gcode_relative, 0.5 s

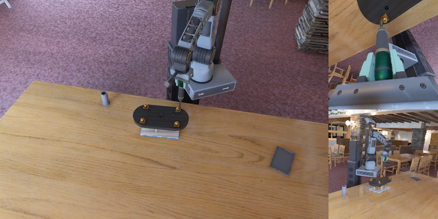R 297 -237 316, -14 15 -98, -76 -65 1, 30. Base. Camera 1112 -624 1088, -64 23 -73, 33 94 1

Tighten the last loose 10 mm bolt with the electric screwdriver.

G91 G1 X-4.0 Y4.6 Z-13.1 A0.0 B0.0 C0.0 S0.0
